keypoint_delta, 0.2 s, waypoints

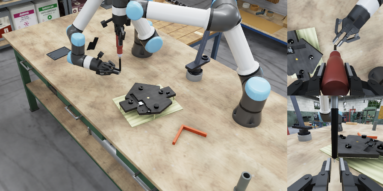R -119 966 1363, 95 9 -31, -31 1 -95, 15. L -97 757 1355, -3 100 -1, -34 0 94, 36. Camera 1063, 3 64 77, 100 -4 0

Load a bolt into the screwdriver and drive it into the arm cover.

R493499503502501504499501496 L506496497503500493497500510
